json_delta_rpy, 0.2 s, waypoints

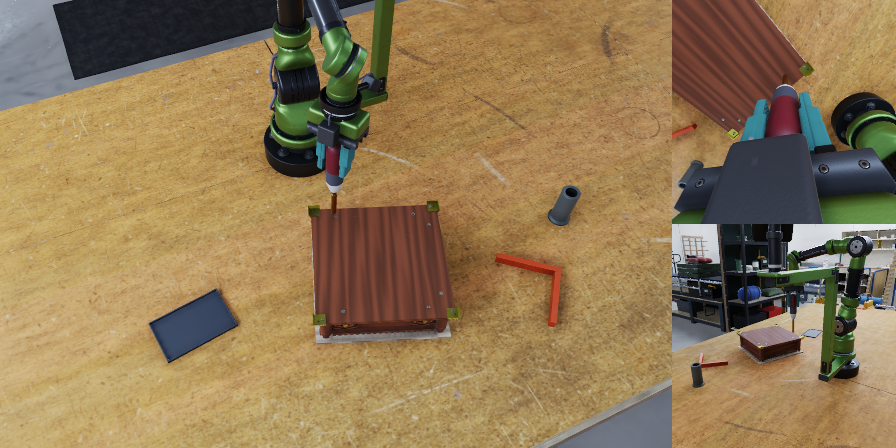R 281 -38 264, 6 -10 -99, -80 -60 1, 33. Camera 943 -341 1097, -53 24 -81, 41 91 1

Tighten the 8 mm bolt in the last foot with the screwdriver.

{"arm": {"position": {"x": 0.1, "y": 0.4, "z": -1.6}, "rotation": {"roll": -0.1, "pitch": 0.1, "yaw": -0.1}, "grip": 0.24}}
